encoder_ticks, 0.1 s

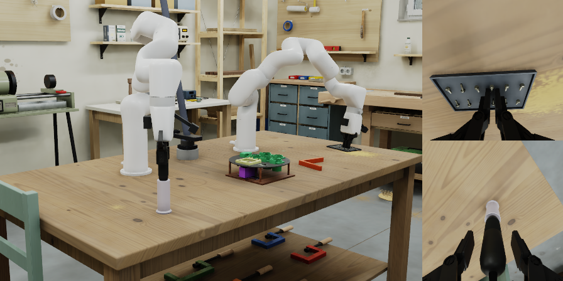R joints 28 22 -61 110 22 60 -87, 521 -562 178, 0 -1 -100, 71 -71 0, 62. L joints -12 41 -45 106 37 61 -5, 389 713 31, -7 -20 -98, 95 -33 0, 7. Camera 1681 -1496 498, -70 69 -18, 70 72 0
2367,2293,1357,3305,2294,2734,1059,62,1916,2512,1531,3259,2466,2744,1996,7

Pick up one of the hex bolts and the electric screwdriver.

2368,2293,1357,3305,2294,2734,1060,62,1915,2514,1534,3262,2467,2740,1991,2
